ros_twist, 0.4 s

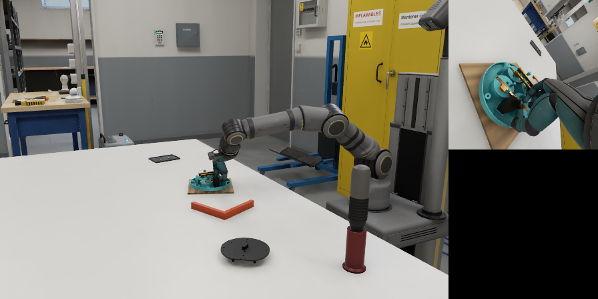R 567 -156 26, -8 -1 -100, 0 -100 1, 8, tips 14 25 91, 15 54 91, 5 36 62. Base. Camera 1077 1048 448, -39 -89 -23, -92 40 -1

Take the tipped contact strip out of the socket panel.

twist: {linear: {x: 0.000, y: 0.000, z: 0.003}, angular: {x: 0.00, y: 0.00, z: 0.00}}
gripper: {position: 0.002}
thumb: {thumb_x: 0.001, thumb_y: 0.008, thumb_z: -0.002}
index: {index_x: 0.004, index_y: -0.012, index_z: -0.005}
middle: {middle_x: 0.002, middle_y: 0.000, middle_z: -0.008}
cmd_vel: {linear: {x: 0.000, y: 0.000}, angular: {z: 0.000}}
